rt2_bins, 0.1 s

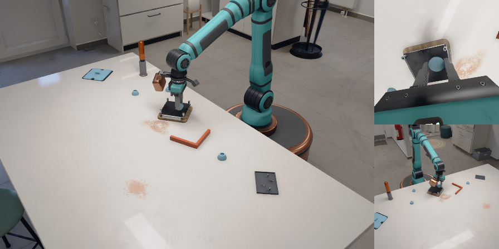R 605 251 830, 0 0 -100, 50 87 0, 37. Base. Camera 948 1628 1691, -22 -79 -57, -96 27 0

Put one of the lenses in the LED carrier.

0 128 128 126 128 128 128 184 128 128 128
